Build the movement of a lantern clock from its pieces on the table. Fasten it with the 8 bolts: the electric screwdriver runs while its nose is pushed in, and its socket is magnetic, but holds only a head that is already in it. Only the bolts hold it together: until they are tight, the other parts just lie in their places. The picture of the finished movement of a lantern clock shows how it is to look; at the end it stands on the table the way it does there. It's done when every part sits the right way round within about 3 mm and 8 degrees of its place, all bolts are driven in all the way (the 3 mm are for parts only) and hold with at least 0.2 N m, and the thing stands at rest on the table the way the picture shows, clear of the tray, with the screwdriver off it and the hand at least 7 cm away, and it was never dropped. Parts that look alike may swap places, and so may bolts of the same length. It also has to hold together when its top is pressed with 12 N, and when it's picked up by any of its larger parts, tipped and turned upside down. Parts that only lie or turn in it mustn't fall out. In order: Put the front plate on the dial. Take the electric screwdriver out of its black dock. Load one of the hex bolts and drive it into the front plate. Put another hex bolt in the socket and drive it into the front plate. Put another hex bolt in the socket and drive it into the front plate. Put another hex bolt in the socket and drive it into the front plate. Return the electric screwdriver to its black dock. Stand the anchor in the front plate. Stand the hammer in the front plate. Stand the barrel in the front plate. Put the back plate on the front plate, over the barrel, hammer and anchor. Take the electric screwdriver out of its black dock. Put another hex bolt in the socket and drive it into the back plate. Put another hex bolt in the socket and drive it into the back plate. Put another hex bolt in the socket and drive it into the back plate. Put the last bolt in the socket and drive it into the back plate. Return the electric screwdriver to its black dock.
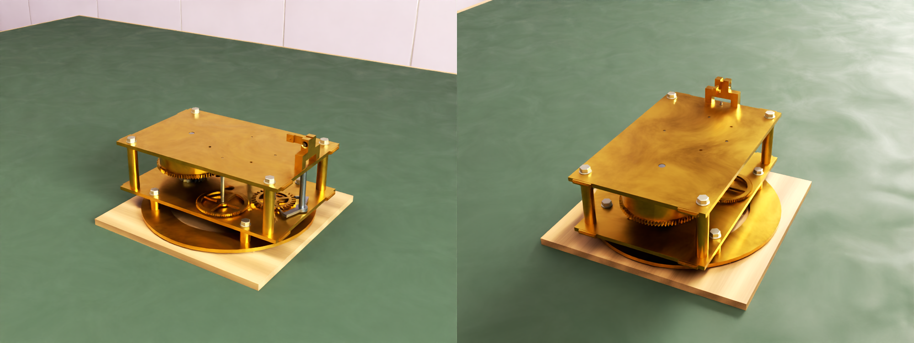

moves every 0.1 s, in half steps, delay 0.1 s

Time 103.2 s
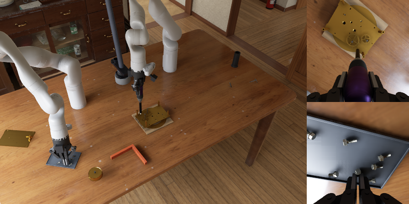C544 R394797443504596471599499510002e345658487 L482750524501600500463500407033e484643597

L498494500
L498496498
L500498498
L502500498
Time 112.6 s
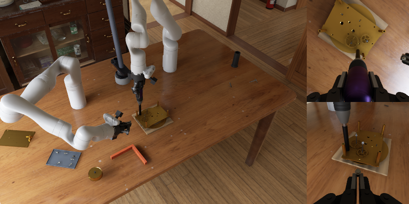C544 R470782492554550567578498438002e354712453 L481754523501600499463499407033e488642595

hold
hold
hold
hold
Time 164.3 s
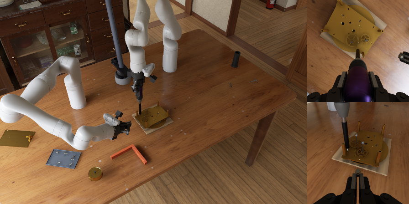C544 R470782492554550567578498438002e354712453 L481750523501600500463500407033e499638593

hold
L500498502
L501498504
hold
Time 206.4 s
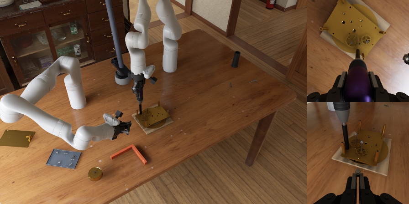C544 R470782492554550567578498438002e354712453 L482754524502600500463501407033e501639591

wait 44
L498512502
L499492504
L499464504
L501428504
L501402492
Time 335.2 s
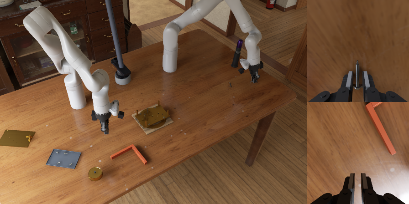C544 R441775474499600499505499400010e390638497 L665795601525597503485501599014e602655618

hold
L500500500500500500485
hold
hold
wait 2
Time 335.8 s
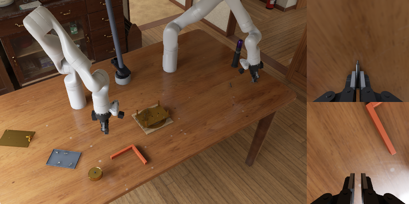C544 R441775474499600499505499400010e390638497 L665795601525597503485501599004e602655618

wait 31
R500488500 L500488500
R500472502 L500470500
R518460511500492500500 L495444497
R545460527500476500503 L484426490
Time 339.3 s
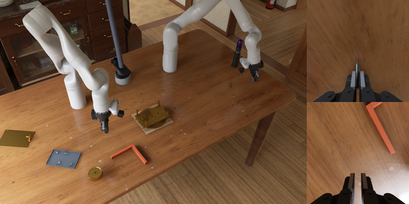C544 R441771474499600499505499400010e389636501 L665791601525597503485501599004e599651620

R569466542500464500500e524502498 L460434476500500502500
R583476552500458502504 L429462461499498504500
R586484555500454502500 L408488454
R586486557500452500506 L407488452499498504500
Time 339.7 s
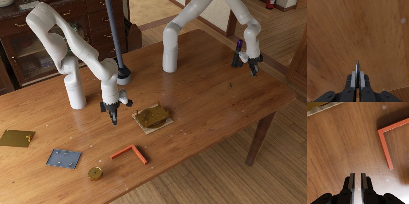C544 R456765483499600498531499405010e396637500 L654780595524597502485502599004e587643618

R584486556500454500500 L408488454499498506500
R586484555500454500500 L405488452499498508500
R588486555500454500500 L405490450498498512500e461482482
R592486554500454500500 L407490450497498517500
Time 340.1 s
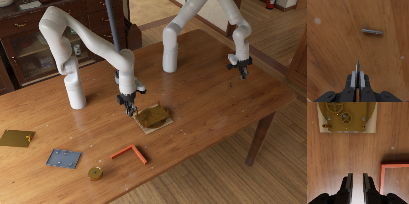C544 R474761494500600498562499421016e409640496 L634777585520598501483502599004e577638614

R592488556500454500500 L405494452495498521500
R590488555500454500500e575534486 L405492448496498525500
R586486555500454500500 L403490449495500529500
R585482553500454500500 L403490449493500533500
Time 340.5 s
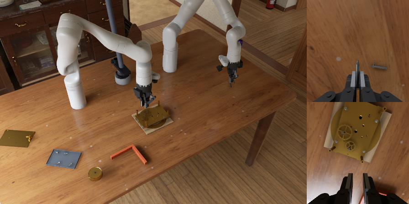C544 R494759506500600498585499447016e425647494 L614776574505600499481502598004e575637614

R586480555500452498500 L403492451492498540500
R586484555500454500500 L401496449491498544500
R588486557500454500500 L403494449489498548500
R588486557500454500500 L403492449490500552500
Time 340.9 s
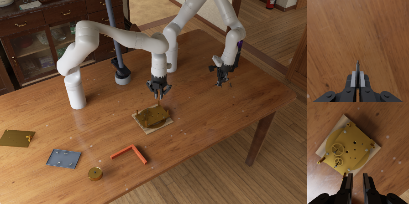C544 R512755518501600499598499478016e442655497 L594774564478597493480502598004e582640615

R585486553500454498500e581546528 L407492448489500556500
R581486552500456498500 L405492448487500561500
R568490544498464500500 L407490448486498567500
R552494536498472500500 L405488448487498571500e607608487
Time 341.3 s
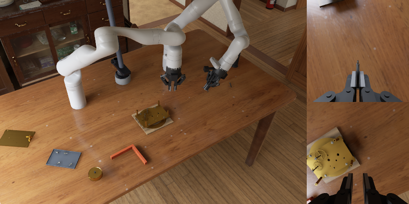C544 R530752529502600499599498511016e458664504 L573772553442581487480501598004e599653614

R530500522500484500500 L405488450485498573500
R513500506500494498500 L403486451484500576500
L409484452486498575500
L413484451485498573500
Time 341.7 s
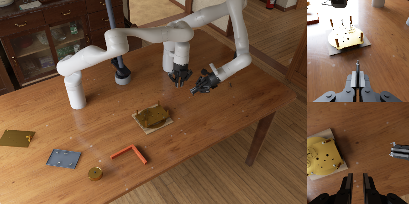C544 R536751533501600499598499522016e462666507 L553770543410540481479500598004e620682609

R500500500 L428486457488498563500
R500500500 L446490468491498548500
L471494480494498527500
L487498492496498513500
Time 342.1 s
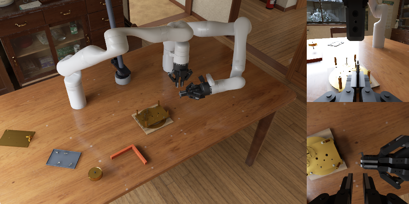C544 R536751533502600499598498522016e461666507 L539768535402501479479499598004e627709604

hold
hold
hold
hold
hold
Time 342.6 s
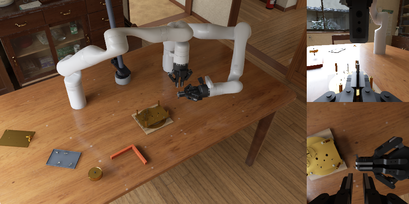C544 R536751533502600499598498521016e461666506 L538767534402498479479499598004e628710604

L500500500
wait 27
R500504500
R502514500
R502526500
R502540500
R502544498
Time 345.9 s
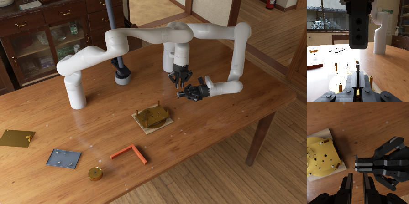C544 R536755533502600499598498521016e462668506 L538767534402498479479499598004e628710604

R500538498
R500522498
R500512500
R500508498
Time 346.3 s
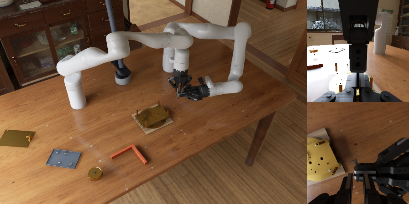C544 R536762533502600499598499521016e463669505 L538767534402498479479499598004e628710604

hold
hold
hold
R500500502500500500484
hold
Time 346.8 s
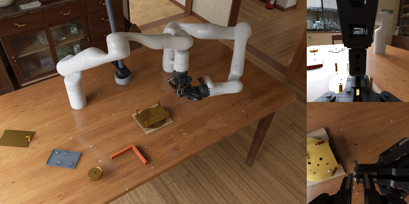C544 R536762533502600499598498521016e463670505 L538767534402498479479499598004e628710604

hold
hold
hold
hold
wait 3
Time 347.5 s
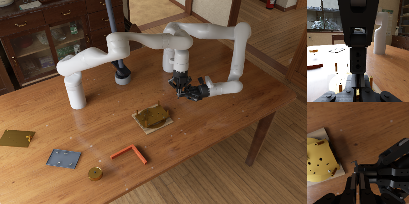C544 R536762533502600499598498521004e463670505 L538767535402498479479499598004e628710604

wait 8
L500500500500500500514
L500500500500500500508
hold
hold
hold
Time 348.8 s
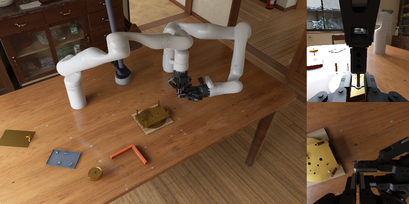C544 R536762533502600499598498521004e463670505 L538767534402498479479499598013e628710604

hold
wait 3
L509500503
L519500505
L537502506
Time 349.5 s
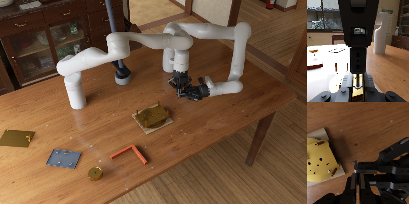C544 R536762533502600499598499521004e463670505 L539767535402498479479499598014e628710605

R500498500 L548500507
R500492500 L546500509e501496508
R502484500 L533500507
R502478500 L519500503
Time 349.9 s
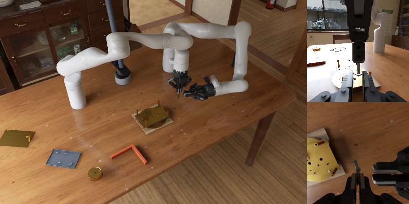C544 R536761533502600499598498521004e463669505 L548768537402498478478499598014e629710607

R502478500
R500486500
hold
R500500500
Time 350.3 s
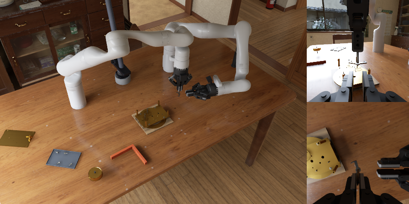C544 R537758533502600499598498521004e463668506 L549768537402498479479499598014e629710608

hold
hold
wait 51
R498500500500504500500 L500494500
R491502497500514500500e493498491 L500476500
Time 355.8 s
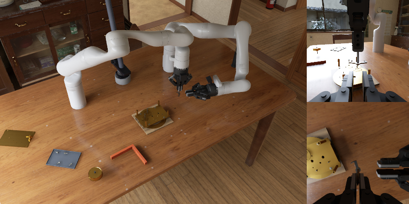C544 R537758533502600499598499520004e463668506 L549767537402498479479499598014e629710608

R483504493500528500500 L507464505507500493500
R473506486500540500500 L523472517525498478500
R467506485502550500500 L537486527543496465500
R463508484502554500500 L546502533554490457500
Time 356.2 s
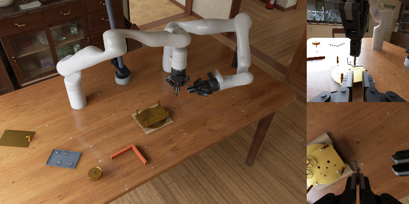C544 R531759531501600499600499493004e458665503 L554762540404515478476486596014e624691610

R461508482502556500500 L548514537558486454500
R461508482502556500500 L553518540555482453500
R462506480500556500500 L551514539553478453500
R463506482500556500500 L550514535552474455500
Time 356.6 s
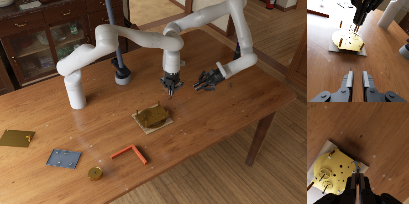C544 R522761527501600499588499453004e451658502 L564765549418553480455460580014e607663611

R463510482500558500500e467476497 L548514533548470460500
R461510482502558500500 L546512533545466463500
R459508482502560500500 L546510533541462467500
R459508482502562500500 L541510530538458470500
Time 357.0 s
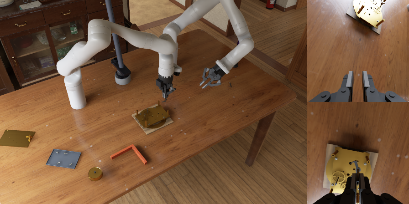C544 R514763523501600499560499420004e443652503 L574767556440578485427453550014e590647610

R459510482502562502500 L539512528536456472500
R458510480500564502500 L536510525533456477500
R456508481500566500500 L538510524531454479500
R456508481500566500500 L536508525529452479500
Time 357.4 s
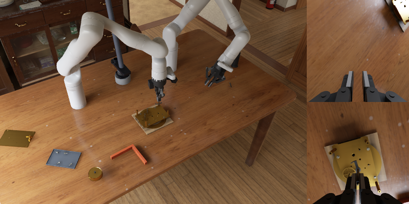C544 R504765520500600500517500401004e437646506 L582769562458590489409459511014e578640608

R456510481502566500500 L534506523525450482500
R454510481502568500500 L532506523523450482500
R452508479500570500500e468476517 L532508523522450484500
R452508479500570502500 L530506522520448485500
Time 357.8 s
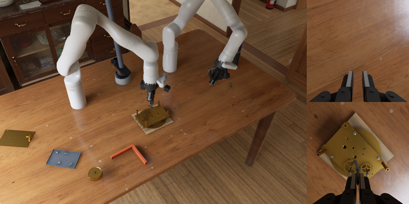C544 R494767516500600501467501406004e430640510 L589770567473596493409472470014e570637606

R452510481502570502500 L530508524518446485500
R454512479502570502500 L529506520514444486500
R456518481500566500500 L530508522514444488500
R465542485500550500500 L530506522512442488500
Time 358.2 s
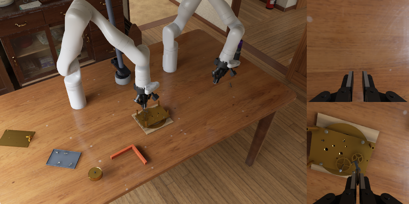C544 R485770513500600502425501434004e425637514 L595772572484599495427485433014e565635604

R476562492500534500500 L530506524512442488500
R487562496500516502500 L530506524511440490500
R496542499 L530508522509438491500
R500520500 L532508523509434493500
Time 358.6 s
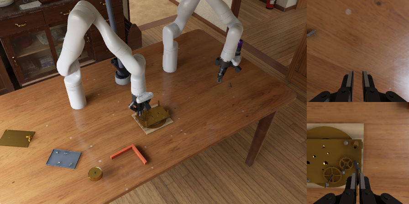C544 R482781511499600502416501446004e430640512 L601773576493600498463495407014e562635601

L530508524507434493500
R502500500 L532508521505432493500
R500500500500502500500 L530508522505428495500
R500500500 L530508522504426497500
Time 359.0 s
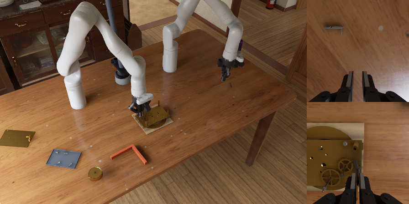C544 R482782512500600502416501446004e431640512 L607775581498600500513500401014e561637597

L532506521504426497500e502514471
L530506524504426499500
L530506522502426500500
L530508524502426498500
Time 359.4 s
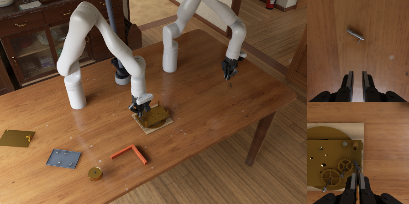C544 R482782512500600502415501447004e431640512 L614776585498600501563502423014e562640592

L530508522502426498500
L530506522502426498500
L530506522502426500500
L527508520502428500500
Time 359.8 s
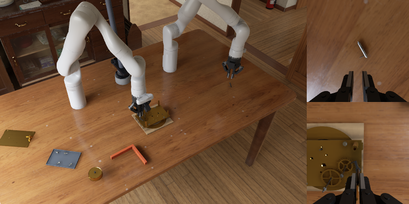C544 R482782512500600502415501447004e431640512 L620777589499600501594501467014e565644587

L525510520502436498500
L518520513500456498500
L509528507500476500500
L503522504
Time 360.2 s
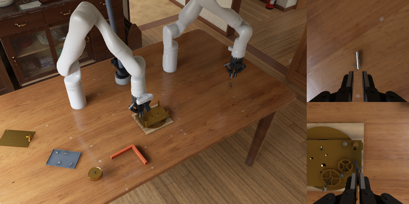C544 R482782512500600502415501447004e431640512 L625781592499600501600501501014e568648582

hold
hold
hold
hold
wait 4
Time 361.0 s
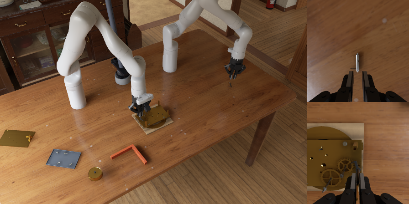C544 R482782512500600502415501447004e431640512 L625782592499600501600501502014e569649582

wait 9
R500502500
R500508498
R499514496
R500512498
R500506498
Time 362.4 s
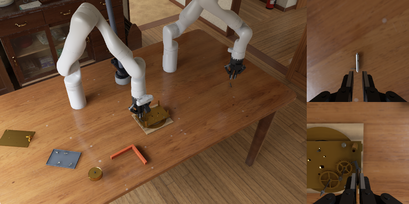C544 R482784511499600502415501447004e432641511 L625782592499600501600501502014e569649582

R502504500
R502506498
R500508500
R500506500
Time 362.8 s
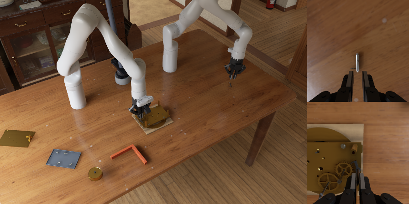C544 R482785511500600502415501447004e433642510 L625782592499600501600501502014e569649582

hold
hold
R500506500
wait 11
R500506500500500500514
R500506500500500500506
hold
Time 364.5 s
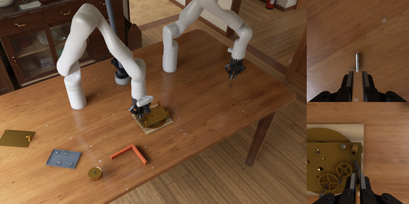C544 R482786511499600502415501447019e433642510 L625782592499600501600501502014e569649582

hold
hold
R500496500
R500492500
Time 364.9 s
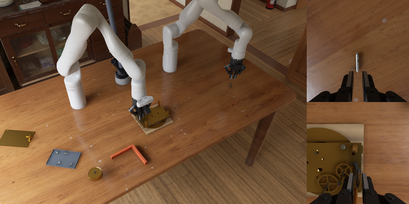C544 R482786511499600502415501447012e433642510 L625782592499600501600501502014e569649582

R500484502
R500474502500500500504
R502466500
R500464498
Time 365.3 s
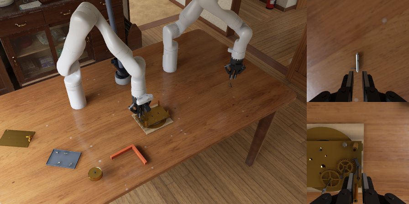C544 R482781511500600502415501447015e430639512 L625782592499600501600501502014e569649582

R498462500
R500464500
R500478500
hold
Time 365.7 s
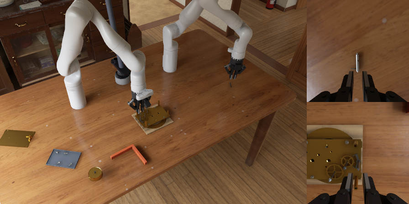C544 R482774511500600502415501447016e426637514 L625782592499600501600501502014e569649582

hold
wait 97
L500502500
L500512500
L498528500
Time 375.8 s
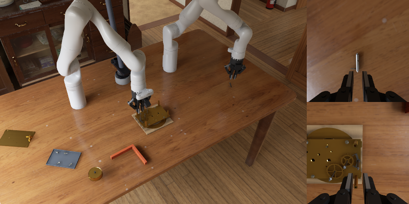C544 R482774511500600502415501447016e426637514 L625783592499600501600501502014e569649581

L498546498
L497556496
L500548498
L500534500
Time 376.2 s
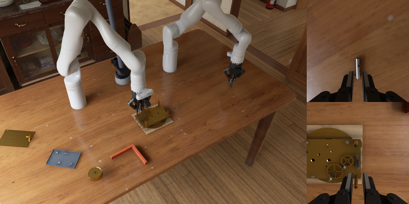C544 R482774511500600502415501447016e426637514 L624793592499600502600501502014e575654579

L500518500
L498510500
hold
hold
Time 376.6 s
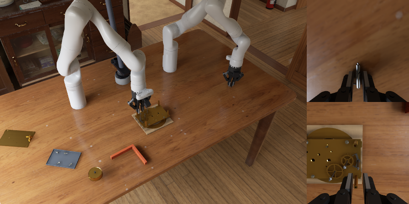C544 R482774511500600502415501447016e426637514 L624796591499600501600501502014e577656578

hold
L500500500500500500486
hold
hold
hold
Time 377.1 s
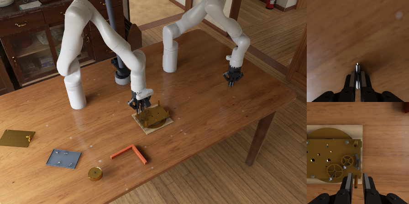C544 R482774511500600502415501447016e426637514 L624796591499600501600501502005e577656578

hold
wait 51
R500494500 L500494500
R500478500 L500478500
R509464505500508500500e483490509 L498454498500504500500
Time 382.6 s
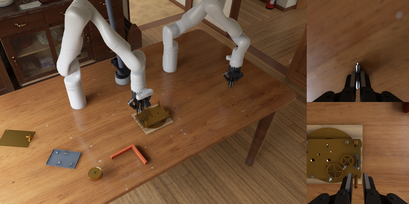C544 R482773511499600502415501447016e425636515 L624795592499600501600501502005e576655579

R526462512500526500500 L493428497499512504500
R542468520500540500500 L482426491497526509500
R548474525500548502500 L469448483494546515500e484474525
R546480523500548502500 L455476475493562521500
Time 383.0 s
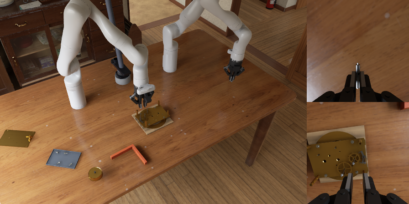C544 R488766514500600502406501466016e426635519 L622782590496600500599504488005e569647584

R546486521500548502500 L455490471489566522500
R548488519500548502500 L457494468485566523500
R548486521500548502500 L455494469481564521500
R546486519498548500500 L455494469479564520500
